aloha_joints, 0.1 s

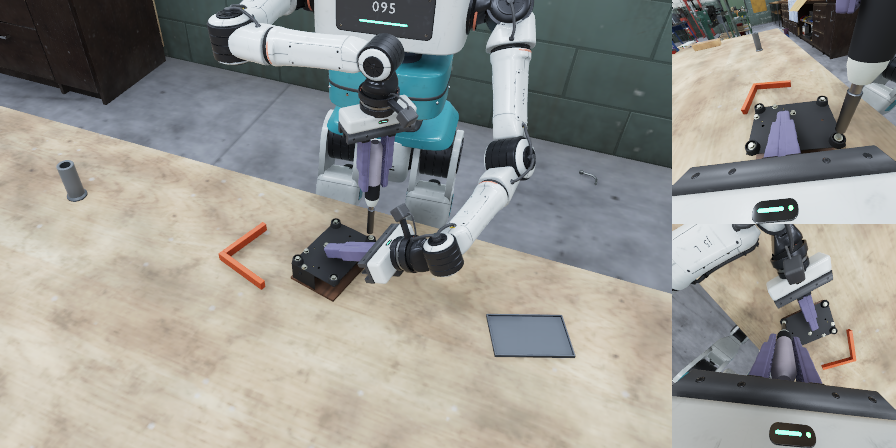R joints 93 2 -84 83 -87 97 43, 422 56 215, -1 -1 -100, 62 -78 0, 30. L joints 40 13 -32 59 -87 87 -89, 483 -8 67, -24 -86 -45, -96 27 -1, 0. Torso joints 357. Base. Camera 1271 244 918, -70 -22 -68, -29 96 -1
[0.702, 0.233, -0.567, 1.026, -1.518, 1.522, -1.557, 0.00, 1.624, 0.034, -1.468, 1.447, -1.521, 1.696, 0.745, 0.23, 0.357, 0.000, 0.000, 0.000]

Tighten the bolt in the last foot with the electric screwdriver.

[0.700, 0.234, -0.576, 1.020, -1.534, 1.518, -1.557, 0.00, 1.620, 0.023, -1.473, 1.425, -1.529, 1.688, 0.734, 0.00, 0.357, 0.000, 0.000, 0.000]
